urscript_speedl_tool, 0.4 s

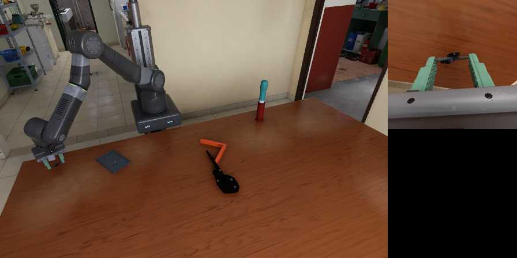R -648 667 785, -20 95 23, -75 0 -66, 47. Base. Camera 703, -2 55 84, 100 4 0

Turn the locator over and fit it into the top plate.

speedl(in_tool([0.003, 0.000, -0.010, 0.02, 0.70, -0.01]), a=5)
rq_move(151)
set_base([0.000, 0.000, 0.000])
